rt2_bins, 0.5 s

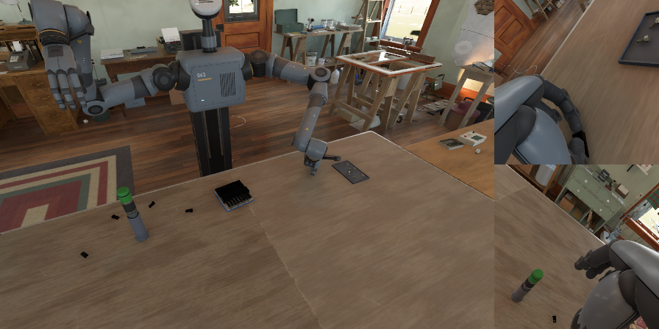R 375 -476 467, 0 0 -100, 100 0 0, 96, tips 17 -13 122, 29 106 123, 6 107 125, -18 107 121. L 470 327 3, 0 0 -100, 86 -51 0, 0, tips 17 -33 107, 25 -55 108, 6 -45 64, -13 -42 57. Base. Camera 1181 -288 722, -74 30 -60, 38 92 -2

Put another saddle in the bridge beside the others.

0 128 128 128 128 128 128 0 128 128 128 128 128 128 128 128 128 128 128 128 129 128 137 128 128 128 255 128 128 128 128 128 128 128 128 128 128 127 127 128 128 128
